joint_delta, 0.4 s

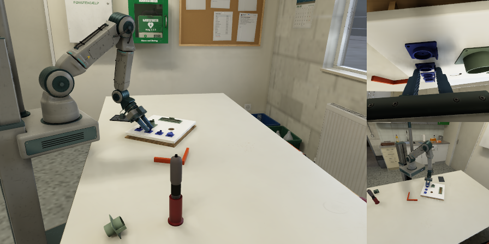R joints 1 49 15 135 -108 58 -2, 455 -63 51, 34 -63 -70, 88 47 -1, 30. Torso joints 541. Base. Camera -253 -1186 569, 60 72 -34, 77 -64 2

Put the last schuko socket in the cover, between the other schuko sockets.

R500499500500501500499513
